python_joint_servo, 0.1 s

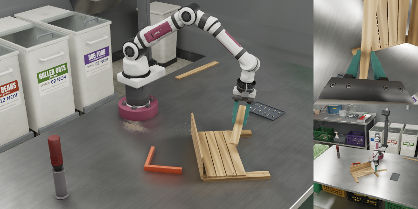R joints -13 49 80 -20 66 -121, 449 100 68, -10 -4 -99, -89 -44 10, 30. Camera 1293 -1259 952, -61 65 -45, 74 67 -3
arm.servo_j([-0.230, 0.862, 1.388, -0.342, 1.161, -2.105])
arm.gripper.move(0.030)

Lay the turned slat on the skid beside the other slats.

arm.servo_j([-0.154, 0.972, 1.147, -0.448, 1.329, -2.359])
arm.gripper.move(0.026)
